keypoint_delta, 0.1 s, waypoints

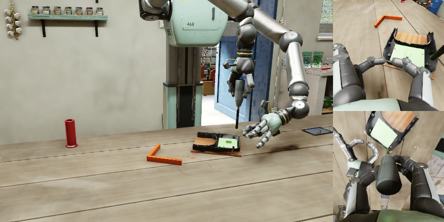R 304 231 1138, -2 100 1, -48 -2 88, 27, tips 0 -23 144, 23 18 146, 0 22 146, -23 78 145. L 301 378 1037, -90 42 -12, -6 14 99, 12, tips 0 16 129, 23 -97 134, 0 -14 130, -23 -101 130. Base. Camera 1211, 0 26 97, 100 0 0

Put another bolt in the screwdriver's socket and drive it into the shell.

R501477500494499514508500487t500528487i500476489m500475489r500500500 L530489521508514494511521503t500500500i500498498r500502502 B500500500
